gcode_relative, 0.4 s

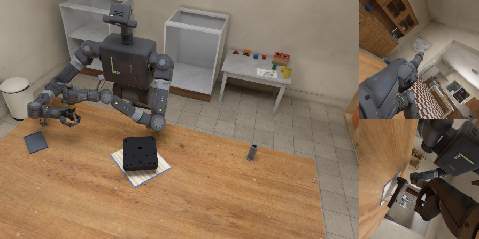R 430 -114 162, 36 91 -20, -93 37 0, 0, tips 18 40 107, 19 51 108, 7 45 62, -10 43 56, -22 42 51. L 419 -177 370, -8 -99 11, -98 6 -19, 0, tips 66 -95 79, 21 -34 65, 6 -30 59, -11 -27 54, -29 -43 71. Base. Camera 1317 624 1126, -75 -17 -65, -27 96 7

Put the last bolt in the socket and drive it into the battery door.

T1 G91 G1 X0.0 Y0.3 Z-1.7 A0.1 B0.1 C0.6 S0.0
T2 G91 G1 X0.0 Y0.0 Z0.0 A0.0 B0.0 C0.0 S0.5
